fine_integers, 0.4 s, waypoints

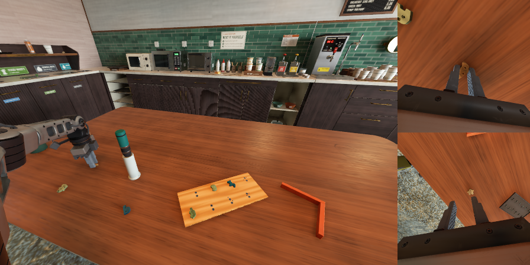R 369 -330 181, 1 0 -100, 99 -17 1, 33. L 345 693 12, 0 0 -100, 74 67 0, 18. Base. Head 26 30. Camera 121 39 464, 78 37 -51, 43 -90 0
36915,-33025,18110,24033,20196,78,3258,34536,69262,1214,12764,28647,-33,1810,0,0,0,4475,5321

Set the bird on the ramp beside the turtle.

36959,-33119,17664,24121,20091,77,5958,34518,69311,1715,12708,28685,-31,0,2,0,-1,4452,5321
